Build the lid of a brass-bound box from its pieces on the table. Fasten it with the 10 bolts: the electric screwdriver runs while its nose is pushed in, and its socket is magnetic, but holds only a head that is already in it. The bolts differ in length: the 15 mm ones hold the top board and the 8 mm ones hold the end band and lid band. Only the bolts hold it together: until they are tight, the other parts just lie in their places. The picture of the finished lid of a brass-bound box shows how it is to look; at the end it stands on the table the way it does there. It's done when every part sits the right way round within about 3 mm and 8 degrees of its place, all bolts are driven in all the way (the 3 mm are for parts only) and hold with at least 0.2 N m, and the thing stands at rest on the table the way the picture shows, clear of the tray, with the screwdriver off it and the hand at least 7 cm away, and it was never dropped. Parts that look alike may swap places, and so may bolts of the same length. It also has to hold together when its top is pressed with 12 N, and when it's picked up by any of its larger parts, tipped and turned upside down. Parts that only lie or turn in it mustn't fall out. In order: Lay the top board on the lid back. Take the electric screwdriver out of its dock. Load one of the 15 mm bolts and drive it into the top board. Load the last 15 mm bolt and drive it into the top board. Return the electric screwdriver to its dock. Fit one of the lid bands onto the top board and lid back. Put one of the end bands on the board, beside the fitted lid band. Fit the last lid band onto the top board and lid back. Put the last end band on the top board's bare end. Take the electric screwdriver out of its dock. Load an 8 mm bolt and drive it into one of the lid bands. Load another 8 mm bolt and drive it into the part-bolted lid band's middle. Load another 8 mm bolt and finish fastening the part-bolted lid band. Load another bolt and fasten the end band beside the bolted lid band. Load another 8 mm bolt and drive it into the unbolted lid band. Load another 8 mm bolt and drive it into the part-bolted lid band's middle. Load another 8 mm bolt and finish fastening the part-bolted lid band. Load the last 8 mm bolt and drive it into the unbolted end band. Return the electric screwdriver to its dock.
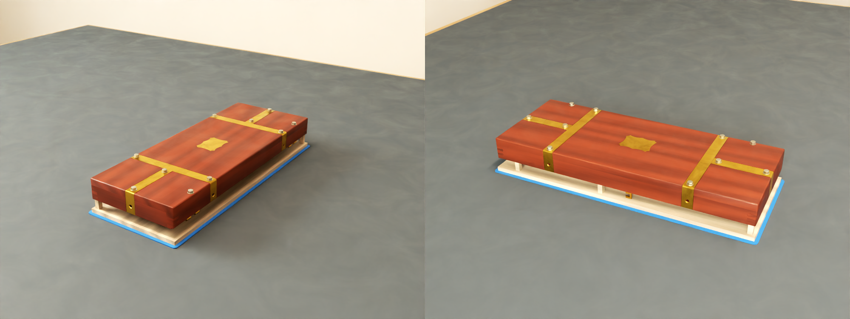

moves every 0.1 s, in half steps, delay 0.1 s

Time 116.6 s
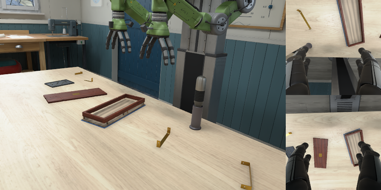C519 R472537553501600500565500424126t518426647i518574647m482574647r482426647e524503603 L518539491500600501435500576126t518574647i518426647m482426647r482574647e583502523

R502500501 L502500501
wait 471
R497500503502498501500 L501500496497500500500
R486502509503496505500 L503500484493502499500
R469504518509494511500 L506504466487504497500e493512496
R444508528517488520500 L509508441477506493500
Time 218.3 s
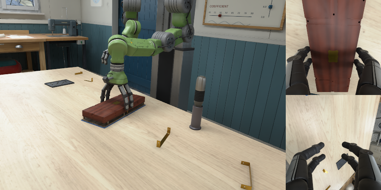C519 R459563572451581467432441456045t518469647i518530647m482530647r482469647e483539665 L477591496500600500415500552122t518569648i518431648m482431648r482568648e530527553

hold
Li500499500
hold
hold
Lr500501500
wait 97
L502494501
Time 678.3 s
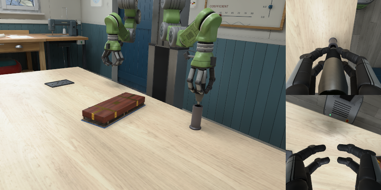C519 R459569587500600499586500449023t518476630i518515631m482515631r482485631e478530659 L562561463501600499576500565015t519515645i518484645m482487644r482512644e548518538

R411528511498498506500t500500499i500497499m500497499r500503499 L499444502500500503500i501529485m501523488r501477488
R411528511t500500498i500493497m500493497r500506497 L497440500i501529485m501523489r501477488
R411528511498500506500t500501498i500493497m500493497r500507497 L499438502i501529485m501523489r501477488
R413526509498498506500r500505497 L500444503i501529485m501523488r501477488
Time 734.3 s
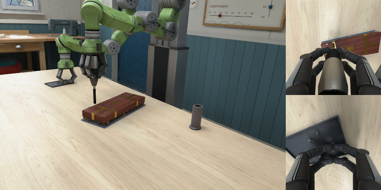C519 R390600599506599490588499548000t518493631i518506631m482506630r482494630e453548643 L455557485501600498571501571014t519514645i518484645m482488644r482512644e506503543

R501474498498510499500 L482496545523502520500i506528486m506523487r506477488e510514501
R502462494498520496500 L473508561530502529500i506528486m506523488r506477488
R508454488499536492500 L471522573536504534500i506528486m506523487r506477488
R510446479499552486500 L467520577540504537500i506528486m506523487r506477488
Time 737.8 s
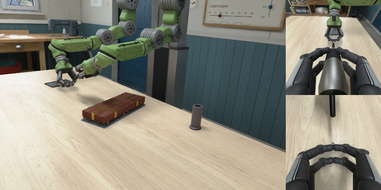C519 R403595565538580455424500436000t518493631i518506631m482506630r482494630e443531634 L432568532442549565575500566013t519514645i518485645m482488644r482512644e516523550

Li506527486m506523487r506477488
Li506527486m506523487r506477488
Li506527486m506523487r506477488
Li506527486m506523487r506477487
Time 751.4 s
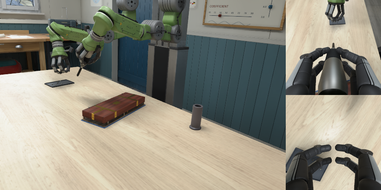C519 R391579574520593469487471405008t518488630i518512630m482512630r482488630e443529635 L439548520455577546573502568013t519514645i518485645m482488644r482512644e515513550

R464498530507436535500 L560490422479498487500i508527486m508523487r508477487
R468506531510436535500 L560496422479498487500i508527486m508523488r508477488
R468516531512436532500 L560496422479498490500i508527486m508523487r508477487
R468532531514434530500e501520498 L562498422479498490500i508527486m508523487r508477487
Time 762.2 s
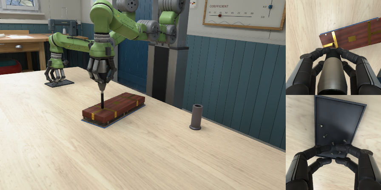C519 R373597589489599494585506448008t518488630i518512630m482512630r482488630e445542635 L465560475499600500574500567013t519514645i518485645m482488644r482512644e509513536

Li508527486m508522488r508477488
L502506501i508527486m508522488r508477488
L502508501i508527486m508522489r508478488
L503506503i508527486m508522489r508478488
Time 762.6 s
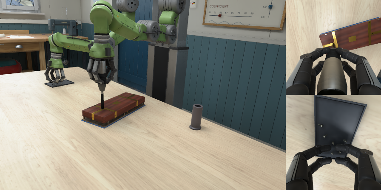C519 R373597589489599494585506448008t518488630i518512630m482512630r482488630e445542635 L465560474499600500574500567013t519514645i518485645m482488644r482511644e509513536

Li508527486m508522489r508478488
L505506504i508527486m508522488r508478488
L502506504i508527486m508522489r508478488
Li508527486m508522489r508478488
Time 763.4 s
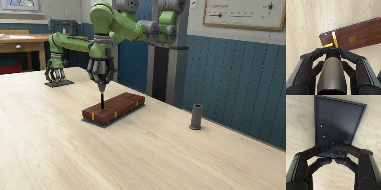C519 R373597589489599494585506448008t518488630i518512630m482512630r482488630e445542635 L465560475499600500574501567013t519514645i518485645m482488644r482511644e509514536

L504506501i508527486m508522489r508478489
L504508501i508527486m508522489r508478489
L505508504i508527486m508522489r508478489
Li508527486m508522489r508478489
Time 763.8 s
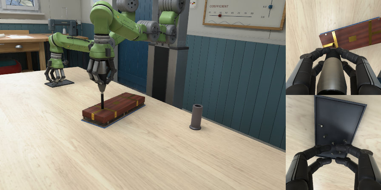C519 R373597589489599494585506448008t518488630i518512630m482512630r482488630e445542635 L465561474499600500574501567013t519514645i518485645m482488644r482511644e509514536

L502508504i508527486m508522489r508478489
Li508527486m508522489r508478488
Li508527486m508522489r508478488
Li508527486m508522489r508478489
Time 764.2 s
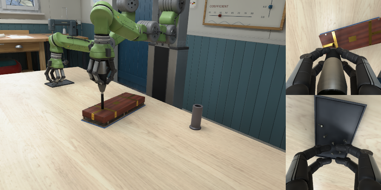C519 R373597589489599494585506448008t518488630i518512630m482512630r482488630e445542635 L465561475499600500574501567013t519514645i518485645m482488644r482511644e509514536

Li508527486m508522489r508478489
Li508527486m508522489r508478489
Li508527486m508522489r508478489
Li508527486m508522489r508478489
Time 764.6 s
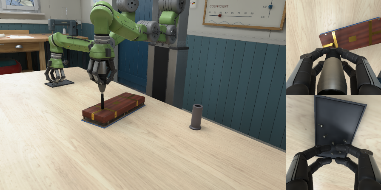C519 R373597589489599494585506448008t518488630i518512630m482512630r482488630e445542635 L465561475499600500574501567013t519514645i518485645m482488644r482511644e509514536

L502508504498500499500i508527486m508522489r508478489
Li508527486m508522489r508478489
Li508527486m508522489r508478489
Li508527486m508522489r508478489
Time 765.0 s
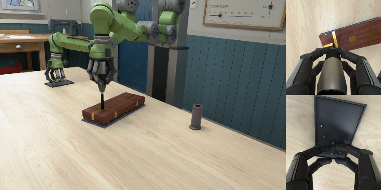C519 R373597589489599494585506448008t518488630i518512630m482512630r482488630e445542635 L465561475500600499574501567013t519514645i518485645m482488644r482511644e509514536

Li508527486m508522489r508478489
L502508501i508527486m508522489r508478489
Li508527486m508522489r508478489
L503508503i508527486m508522489r508478489
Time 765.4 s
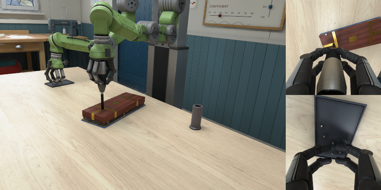C519 R373597589489599494585506448008t518488630i518512630m482512630r482488630e445542635 L465561475500600499574501567013t519514645i518485645m482488644r482512644e509514536

Lt497482491i508528486m508522489r508477488
Li508528486m508522489r508478489
L503510503i508528486m508522489r508478489
Li508528486m508522489r508478489
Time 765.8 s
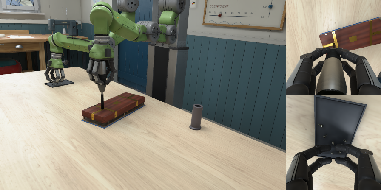C519 R373597589489599494585506448008t518488630i518512630m482512630r482488630e445542635 L465561475500600499574501567013t519514644i518485645m482488644r482512644e509514536

Li508528486m508522489r508478489
Li508528486m508522489r508478489
Li508528486m508522489r508478489
Li508528486m508522489r508478489
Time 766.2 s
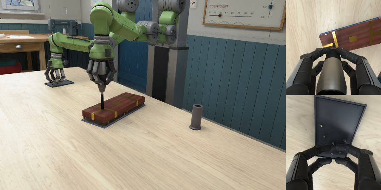C519 R373597589489599494585506448008t518488630i518512630m482512630r482488630e445542635 L465561475500600499574501567013t519514644i518485645m482488644r482512644e509514536

Li508528486m508522489r508478489
Li508528486m508522489r508478489
Li508528486m508522489r508478489
Li508528486m508522489r508478489
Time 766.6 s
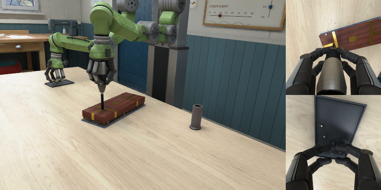C519 R373597589489599494585506448008t518488630i518512630m482512630r482488630e445542635 L465561475500600499574501567013t519514644i518485645m482488644r482512644e509514536

Li508528485m508522488r508478488e505414510
Li508528485m508522488r508478488
L506506502i508528486m508522489r508478489
L505502504i508528486m508522489r508478489e500502500
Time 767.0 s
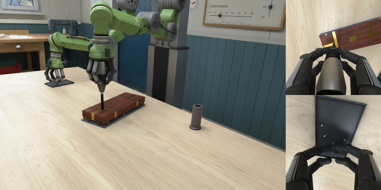C519 R373597589489599494585506448008t518488630i518512630m482512630r482488630e445540635 L465561475500600499574501567013t519514644i518485645m482488644r482512644e510504537

L502492501i508528486m508522489r508478489
L502490501i508528486m508522489r508478489e495506496
Re498494499 L502488501i508528486m508522489r508478489
L502484501i508528485m508522488r508478488e495504496
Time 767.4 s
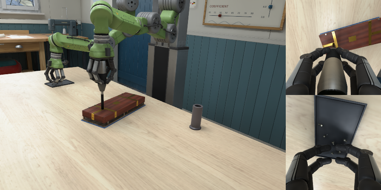C519 R373598589489599494585506448008t518488630i518512630m482512630r482488630e445541635 L465560475500600500574500567013t519514645i518485645m482488644r482512644e510504537

Re498494499 L503484503i508528485m509522488r508477488
Li508528485m509522488r508478488
Li508528485m509522488r508478488
Li508528485m509522488r509478488
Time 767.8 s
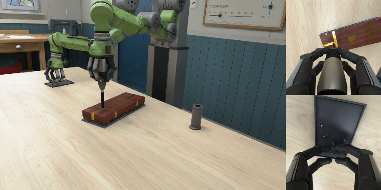C519 R373597589489599494585506448008t518488630i518512630m482512630r482488630e445540635 L465558475500600499574501567013t519514645i518485645m482488644r482512644e510504538

Li508528485m509522488r509478488
Li508528485m509522488r509478488
Li508528485m509522488r509478488
Li508528485m509522488r509478488
Li508528485m509522488r509478488
Li508528485m509522488r509478488
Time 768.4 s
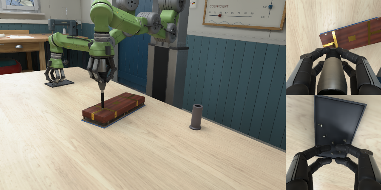C519 R373597589489599494585506448008t518488630i518512630m482512630r482488630e445540635 L465559475500600499574501567013t519514645i518485645m482488644r482512644e510504538

Li508528485m509522488r509478488
Li508528485m509522488r509478488
Li508528485m509522488r509478488
Li508528485m509522488r509478488
Li508528485m509522488r509478488
Li508528485m509522488r509478488
Li508528485m509522488r509478488
Li508528485m509522488r509478488
Li508528485m509522488r509478488
Li508528485m509522488r509478488
Li508528485m509522488r509478488
Li508528485m509522488r509478488
Li508528485m509522488r509478488
Li508528485m509522488r509478488
Li508528485m509522488r509478488
Li509528485m509522488r509478488
Li509528485m509522488r509478488
Li509528485m509522488r509478488
Li509528485m509522488r509478488
Li509528485m509522488r509478488
Li509528485m509522488r509478488
Li509528485m509522488r509477488
Li509528485m509522488r509477488
Li509528485m509522488r509478488
Li509528485m509522488r509478488
Li509528485m509522488r509478488
Li509528485m509522488r509477488
Li509528485m509522488r509477488
Li509528485m509522488r509478488
Li509528485m509522488r509478488
Li509528485m509522488r509478488
Li509528485m509522488r509477488
Li509528485m509522488r509477488
Li509528485m509522488r509477488
Li509528485m509522488r509478488
Li509528485m509522488r509478488
Li509528485m509522488r509477488
Li509528485m509522488r509477488
Li509528485m509522488r509477488
Li509528485m509522488r509477488
Li509528485m509522488r509477488
Li509528485m509522488r509477488
Li509528485m509522488r509477488
Li509528485m509522488r509477488
R502502501500498500500 Li509528485m509522488r509477488
R500506500 Li509528485m509522488r509477488
R500508500 Li509528485m509522488r509477488
R500510500500498500500 Li509528485m509522488r509477488
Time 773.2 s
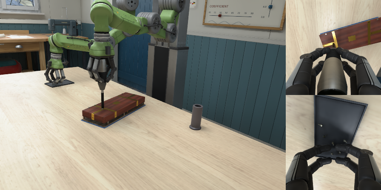C519 R373598589489599494586506449008t518488630i518512630m482512630r482488630e445540635 L465559475500600499574501567013t519514645i518485645m482488644r482512644e510504538

R502510501 Li509528485m509522488r509477488
R502506501 Li509528485m509522488r509477488
R502502501 Li509528485m509522488r509477488
Li509528485m509522488r509477488
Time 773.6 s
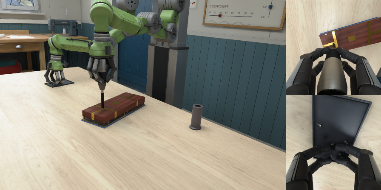C519 R373600589489599494586506450008t518488630i518512630m482512630r482488630e445541635 L465559475500600499574501567013t519514645i518485645m482488644r482512644e510504538

Li509528485m509522488r509477488
Li509528485m509522488r509477488
Li509528485m509522488r509477488
Li509528485m509522488r509477488
Rt500506500i500495500m500495500r500505500 Li509528485m509522488r509477488
Li509528485m509522488r509477488
Rm500495500r500505500 Li509528485m509522488r509477488
Rt500504500i500495500m500495500r500505500 Li509528485m509522488r509477488
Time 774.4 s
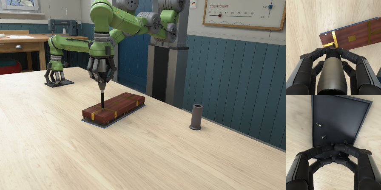C519 R373600588489599494586506450001t518492630i518509631m482509631r482491631e445541635 L465559475500600499574501567013t519514645i518485645m482488644r482512644e510504538

Rt500500499i500497498m500497498r500503498 Li509528485m509522488r509477488
Rt500501499i500496498m500497498r500503498 Li509528485m509522488r509477488
Rt500502499m500496498r500504498 Li509528485m509522488r509477488
Li509528485m509522488r509477488
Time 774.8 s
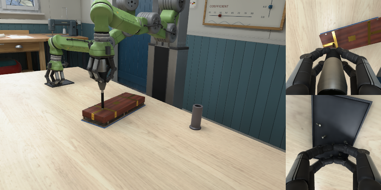C519 R373600588489599494586506450000t518493630i518507630m482506630r482493630e445541635 L465559475500600499574501567013t519514645i518485645m482488644r482512644e510504538

Li509528485m509522488r509477488
Ri500496498 Li509528485m509522488r509477488
Rm500497498r500503498 Li509528485m509522488r509477488
Rt500502498 Li509528485m509522488r509477488
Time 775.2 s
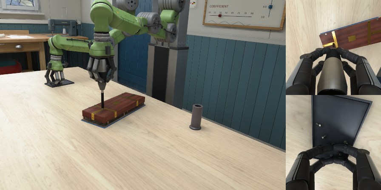C519 R373600588489599494586506450000t518494631i518507631m482506631r482494631e445541635 L465559475500600499574501567013t519514645i518485645m482488644r482512644e510504538

Li509528485m509522488r509477488
Li509528485m509522488r509477488
Li509528485m509522488r509477488
Li509528485m509522488r509477488
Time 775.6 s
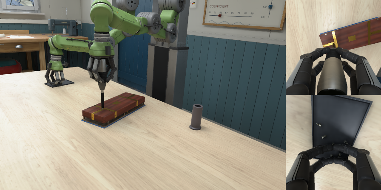C519 R373600588489599494586506450000t518493631i518507631m482506630r482494630e445541635 L465559475500600499574501567013t519514645i518485645m482488644r482512644e510504538

Li509528485m509522488r509477488
Li509528485m509522488r509477488
Li509528485m509522488r509477488
Li509528485m509522488r509477488
Li509528485m509522488r509477488
Li509528485m509522488r509477488
Lt497482491i509528485m509522488r509477488
Li509528485m509522488r509477488
Li509528485m509522488r509477488
Li509528485m509522488r509477488
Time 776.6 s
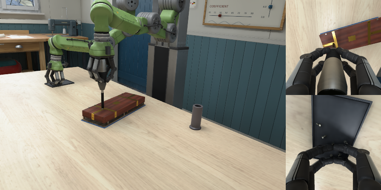C519 R373600588489599494586506450000t518493631i518507631m482506630r482494630e445541635 L465559475500600499574501567013t519514645i518485645m482488644r482512644e510504538

Li509528485m509522488r509477488
Li509528485m509522488r509477488
Li509528485m509522488r509477488
Li509528485m509522488r509477488
Li509528485m509522488r509477488
Rt500502499 Li509528485m509522488r509477488
Li509528485m509522488r509477488
Li509528485m509522488r509477488
Li509528485m509522488r509477488
Li509528485m509522488r509477488
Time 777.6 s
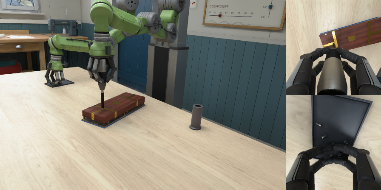C519 R373600588489599494586506450000t518493631i518507631m482506630r482494630e445541635 L465559475500600499574501567013t519514645i518485645m482488644r482512644e510504538

Li509528485m509522488r509477488
Li509528485m509522488r509477488
Li509528485m509522488r509477488
Li509528485m509522488r509477488
Li509528485m509522488r509477488
L500494503i509528485m509522488r509477488
L500488503i509528485m509522488r509477488e495502496
R499494502 L499480507502500501500i509528485m509522488r509477488
R499488502 L493472518506500505500i509528485m509522488r509477488e498498496
R502478501498504499500 L484466531512500510500i509528485m509522488r509477488
